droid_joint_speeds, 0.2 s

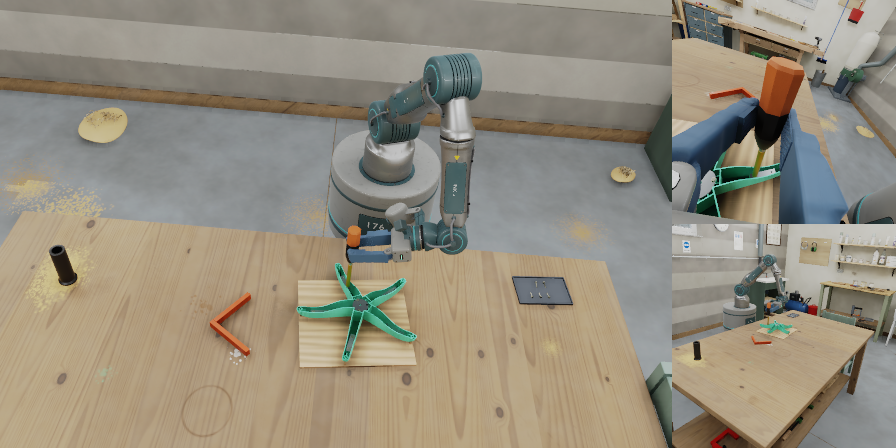R joints -20 37 125 -67 83 -17, 439 -94 176, 0 -97 -24, -100 0 -1, 31. Torso joints 110. Base. Camera 1503 -129 1283, -71 -1 -70, -6 100 6

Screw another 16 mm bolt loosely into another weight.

[0.00, 0.02, -0.01, 0.00, 0.00, 0.00, 0.76, 0.000, 0.000, 0.000, 0.00]
